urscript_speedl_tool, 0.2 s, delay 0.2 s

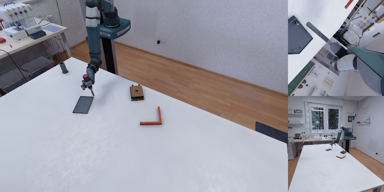R -383 629 695, -69 9 -72, 72 -4 -69, 0, tips 35 65 102, 20 40 65, 6 40 63. Base. Camera 780, 1 71 70, 100 -2 0

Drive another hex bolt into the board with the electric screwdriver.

speedl(in_tool([-0.001, 0.001, -0.003, 0.02, -0.03, 0.00]), a=5)
rq_move(255)
set_thumb([0.000, 0.000, 0.000])
set_index([0.000, 0.000, 0.000])
set_middle([0.000, 0.000, 0.000])
set_base([0.000, 0.000, 0.00])
